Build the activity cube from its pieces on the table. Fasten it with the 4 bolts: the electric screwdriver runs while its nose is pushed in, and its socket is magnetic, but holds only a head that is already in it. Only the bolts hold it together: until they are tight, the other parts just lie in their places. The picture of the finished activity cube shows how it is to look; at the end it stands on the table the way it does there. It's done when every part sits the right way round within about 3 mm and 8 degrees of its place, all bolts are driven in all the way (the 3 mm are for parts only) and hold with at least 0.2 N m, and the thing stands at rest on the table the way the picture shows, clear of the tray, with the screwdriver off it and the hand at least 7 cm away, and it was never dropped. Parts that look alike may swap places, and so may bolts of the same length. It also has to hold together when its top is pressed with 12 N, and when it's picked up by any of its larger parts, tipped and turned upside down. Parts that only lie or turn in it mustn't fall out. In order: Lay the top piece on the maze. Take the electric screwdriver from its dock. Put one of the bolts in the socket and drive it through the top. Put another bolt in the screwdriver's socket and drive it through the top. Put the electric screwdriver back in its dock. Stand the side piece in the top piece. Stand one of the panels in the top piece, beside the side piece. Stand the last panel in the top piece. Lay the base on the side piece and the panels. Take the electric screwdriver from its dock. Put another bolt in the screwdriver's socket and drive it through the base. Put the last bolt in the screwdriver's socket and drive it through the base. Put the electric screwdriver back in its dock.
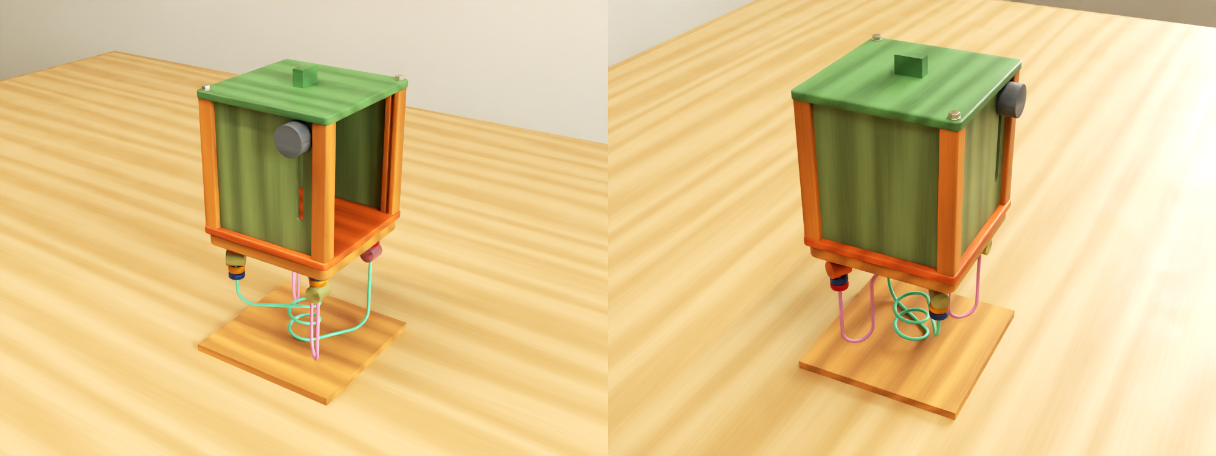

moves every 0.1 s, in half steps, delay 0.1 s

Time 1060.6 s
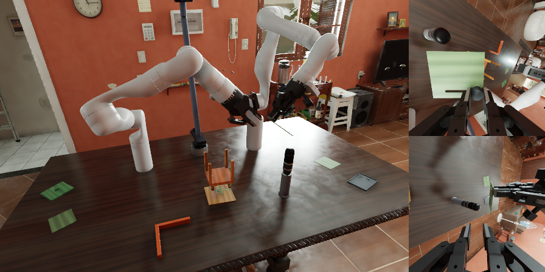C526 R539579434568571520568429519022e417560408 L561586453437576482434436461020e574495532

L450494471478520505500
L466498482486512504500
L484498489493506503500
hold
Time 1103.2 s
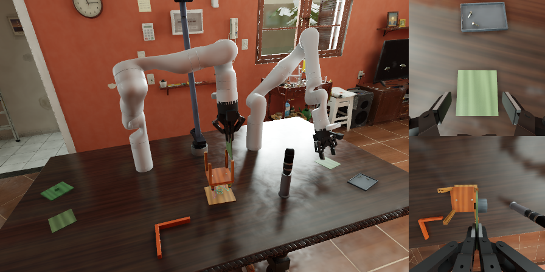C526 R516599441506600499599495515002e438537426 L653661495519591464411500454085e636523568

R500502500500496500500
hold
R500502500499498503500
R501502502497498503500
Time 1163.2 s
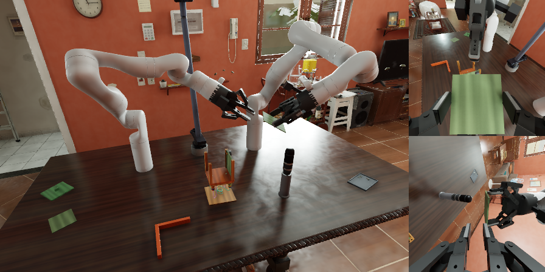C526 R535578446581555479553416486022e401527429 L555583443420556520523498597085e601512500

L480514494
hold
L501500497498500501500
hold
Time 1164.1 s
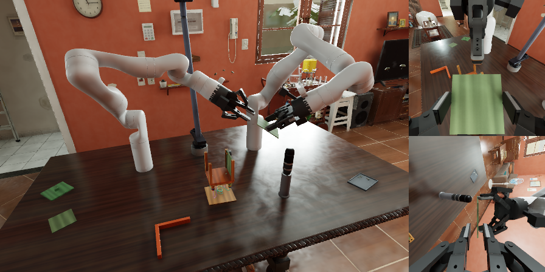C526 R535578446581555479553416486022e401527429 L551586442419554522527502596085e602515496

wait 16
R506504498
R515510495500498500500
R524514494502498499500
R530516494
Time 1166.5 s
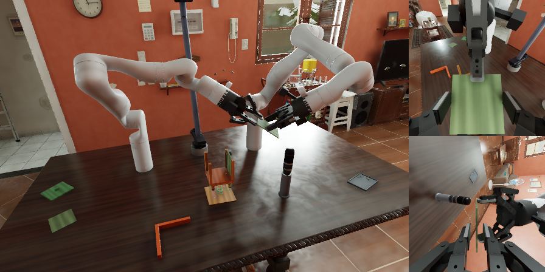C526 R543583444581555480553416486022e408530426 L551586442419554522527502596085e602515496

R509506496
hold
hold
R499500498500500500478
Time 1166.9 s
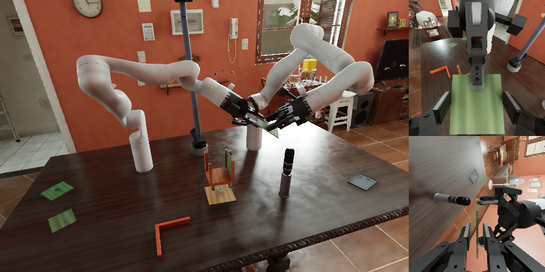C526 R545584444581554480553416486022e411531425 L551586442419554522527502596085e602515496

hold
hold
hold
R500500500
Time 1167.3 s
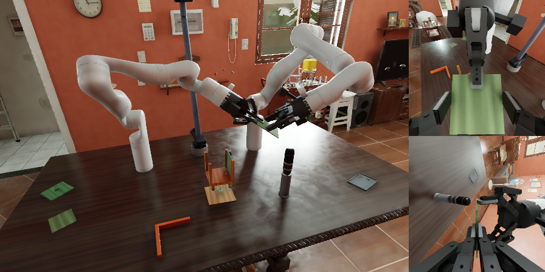C526 R545584443582554480553416486002e411532425 L551586442419554522527502596085e602515496

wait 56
L502500499500500500514
hold
hold
hold
L502498499
L512492497
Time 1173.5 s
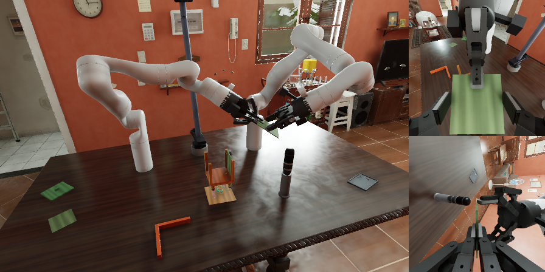C526 R545584443581554480553416486002e411532425 L551586441419554522527502596085e602515496

R498500501 L524482496
L544472490
L560468487497498497500
L556476499490500491500
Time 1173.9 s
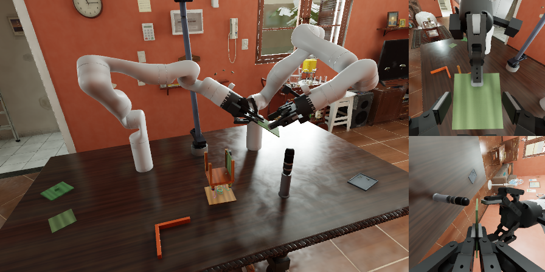C526 R545585444581554480553416486002e411532425 L555583441419554522527502596085e603516496

L545486513481504482500
R496500500503504503500 L536502528470504472500
R488502498507508506500 L522520541465506465500
R480502498510514509500 L519530548461506460500
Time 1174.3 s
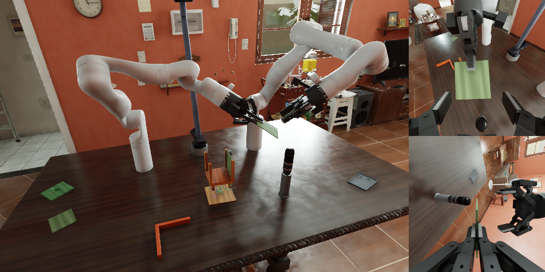C526 R544584443581555480553417485002e411531425 L565580443426565515529511595085e602511503

R472504495514520511500 L519532548462508458500
R463506494521528517500 L517526545465508461500
R456508493524534520500 L514522537472506466500
R450508496527536521500e511472530 L512516528480504474500
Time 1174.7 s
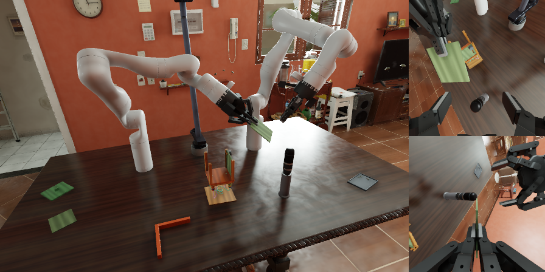C526 R539585442573564475556423468002e410526430 L568587453447585498539527588085e587499525

R447510495527540521500 L508510518488502481500
R446512495526542524500 L504504509
R446512495523542523500 L502500504498500496500
R446510495520544522500e524478529 L500500500
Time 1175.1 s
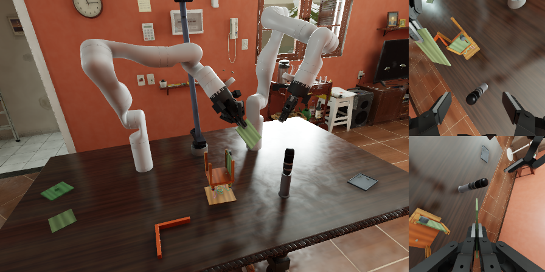C526 R528587442555578470553440440002e412520436 L570590457458590489545531584085e579495536

R447508493519544522500
R447508495517544523500
R447508495514546522500
R449508494512544519500
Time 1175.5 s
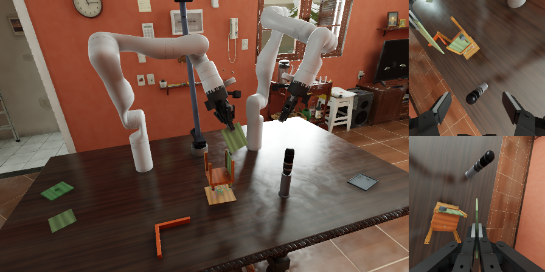C526 R517588440532589469538457418002e416515442 L570590457459591489545530584085e579495536

R456508495510538518500
R467520495508528514500
R480530498506518508500e520510491
R490536498502510506500
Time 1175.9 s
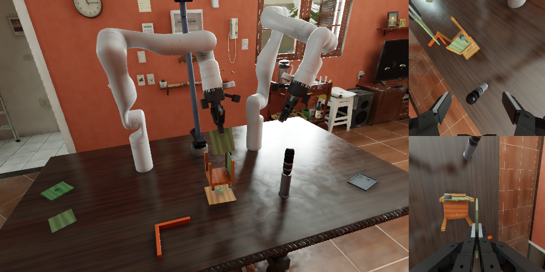C526 R509590440513594470518468407002e421513446 L570590457459591489545530584085e579495536

R497534499
R500520500
R499508498
hold
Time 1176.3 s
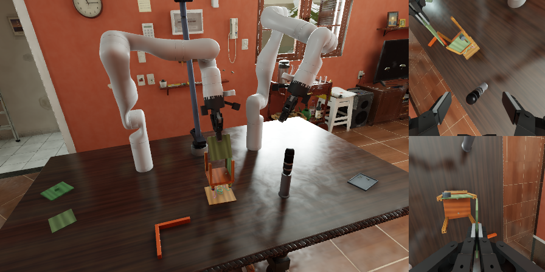C526 R507597439509595470515469406002e424515444 L570590457459591489545530584085e579495536

hold
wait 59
R500504500
R500510500501500497500
R500514500
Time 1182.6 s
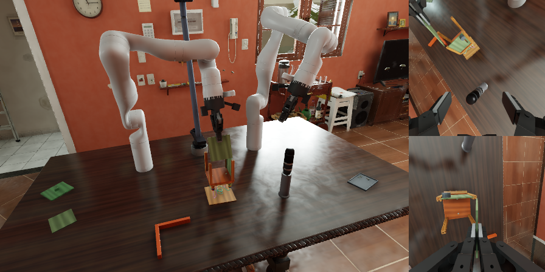C526 R507597439509595470515469406002e424515444 L570590457459591489545530584085e579495536

R499512498
R501508502
R500504504
R500502504503498501500
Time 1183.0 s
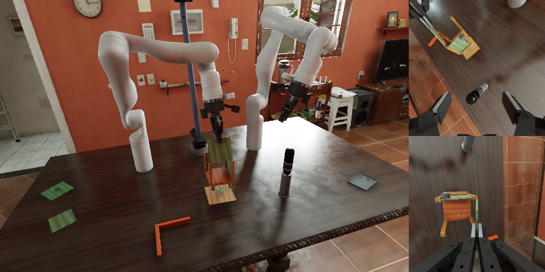C526 R507600439510595470515469406002e423516443 L570590457459591489545530584085e579495536

hold
R500500496510500502500
R502500490517502504500
R503500486521502504500
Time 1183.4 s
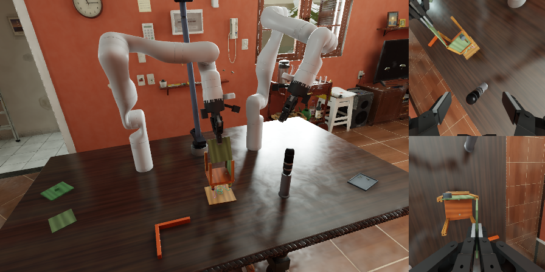C526 R508599439509596474516473405002e423516442 L570590457459591489545530584085e579495536

R502498484523502503500
R502498484523502503500
R502500484521500504500e508536464
R502500488517500504500
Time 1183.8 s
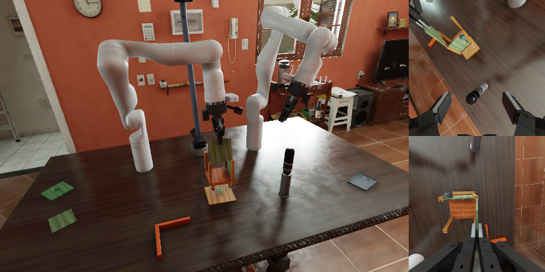C526 R508599435507599490515489402002e424522436 L570590457459591489545530584085e579495536

R500500491512500502500
R500500496507500501500
R498500496
hold
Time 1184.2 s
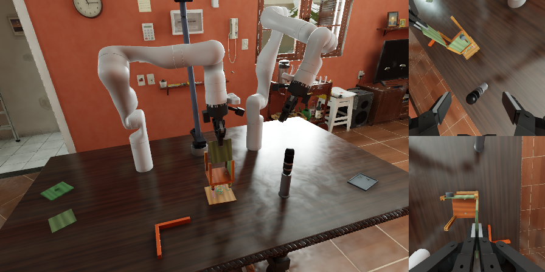C526 R508599434506600498515497401002e425526431 L570590457459591489545530584085e579495536

hold
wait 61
R498500501
R497502503497500499500
R497504503
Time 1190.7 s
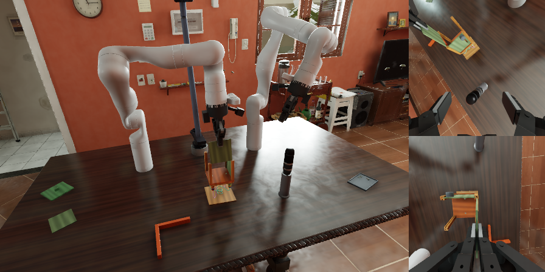C526 R508599434506600498515497401002e425527431 L570590457459591489545530584085e579495536

R498504501497500499500
R499504498500500500500
R498504501500498500500
R498504501501496502500
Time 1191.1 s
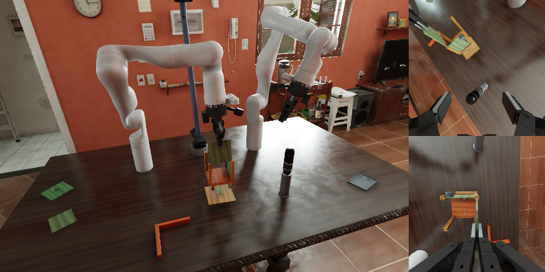C526 R508599434507600496516495401002e424526432 L570590457459590489545530584085e579495536

R499504503501496502500
R501502502501496502500
hold
R500502500503498501500
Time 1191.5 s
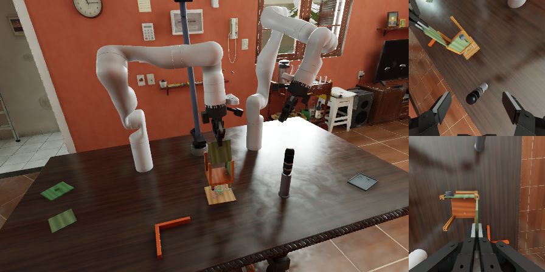C526 R507600434506600496518495402002e424526431 L570590457459591489545530584085e579495536

R502502499504498505500
R503502497507500506500
R506502498506500504500
R505502496504502505500
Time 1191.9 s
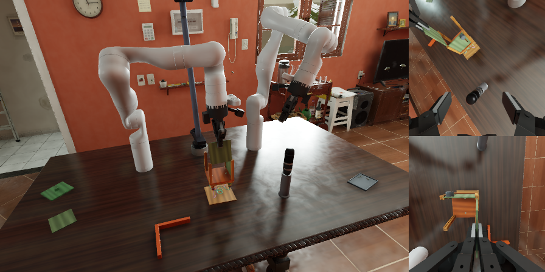C526 R508600434504600499519498402002e426527430 L570590457459591489545530584085e579495536

R506500498501502506500
R504500498500502504500
R502500499
hold
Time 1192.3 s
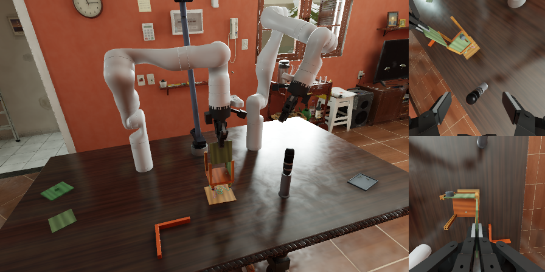C526 R509600433501600500518500402002e429529430 L570590457459591489545530584085e579495536

hold
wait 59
R500510500
R500522500
R502534499
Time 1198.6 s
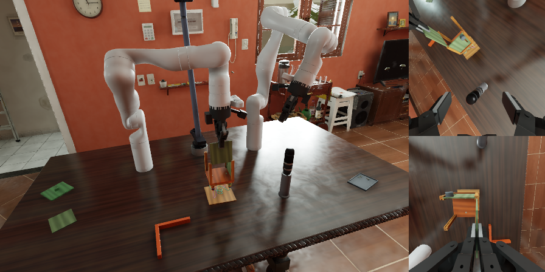C526 R509601433501600500517500402002e429529430 L570590457459591489545530584085e579495536

R500538500e497516484
R500542500
R500542500499500498500
R501540502
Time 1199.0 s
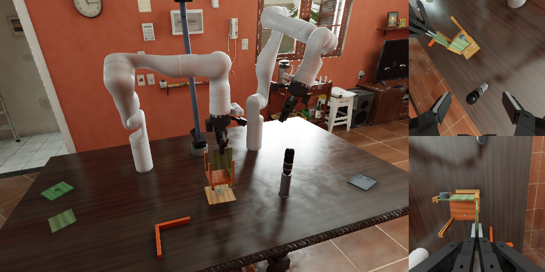C526 R509608433501600501517500402002e429532427 L570590457459591489545530584085e579495536

R500540500
R500538500
R500534500
R497528499e501516487
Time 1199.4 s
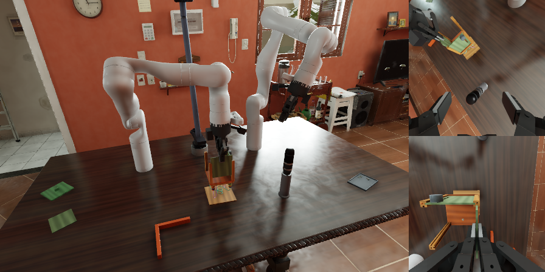C526 R509617433502600500518500402002e429534425 L570590457459591489545530584085e579495536

R499520498
R499514498
R500512500
R500510500
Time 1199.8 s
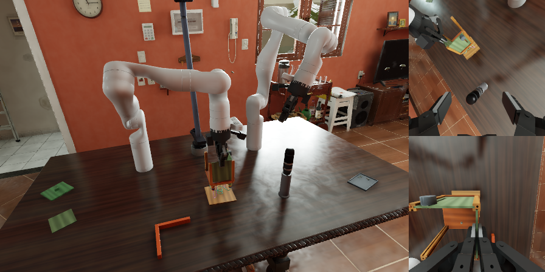C526 R509621433502600500517500402002e429537423 L570590457459591489545530584085e579495536

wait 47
R500504500500500500514
hold
hold
hold
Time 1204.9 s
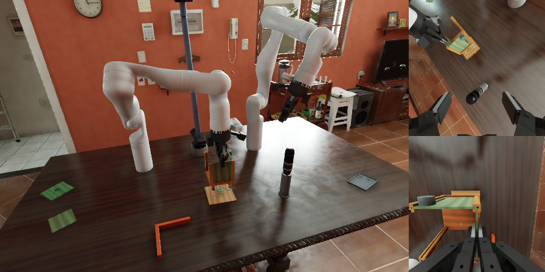C526 R509622433502600500517500402003e430537423 L570590457459591489545530584085e579495536

R500498500
R500486500
R500470500
R499450498
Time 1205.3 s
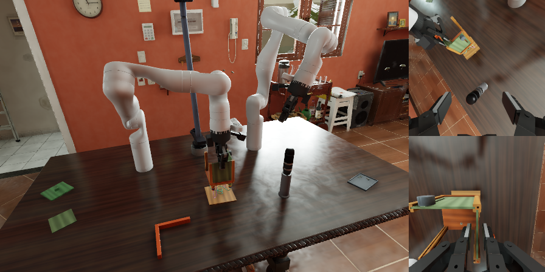C526 R509622433502600500518500402020e429537423 L570590457459591489545530584085e579495536

R493440499500500500540
R466452497500506500540e464474513
R433476496500512500540
R409502492499516498540
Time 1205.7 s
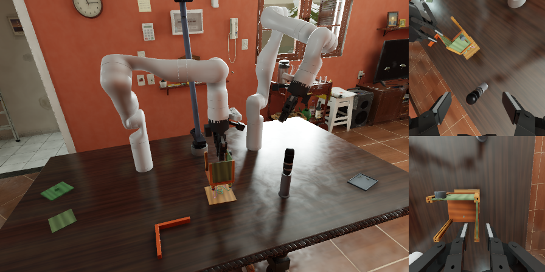C526 R506611433502600500516499401041e426531427 L570590457459590489545530584085e579495536

R402516490497516497524e395478509
R397528488497518497500
R397530488498518496500
R397528488498518496500e396490521
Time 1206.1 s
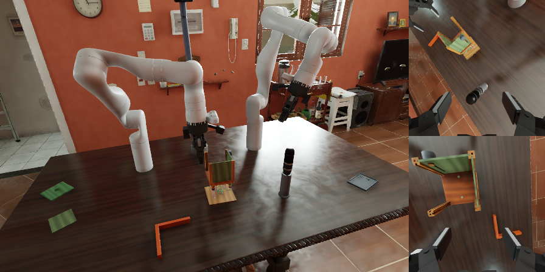C526 R487614431504600497504497400085e405526429 L570590457459590489545531584085e579495536

R398526486499518498500
R400526485499518498500
R400526485498518496500e401500534
R400528485498518496500
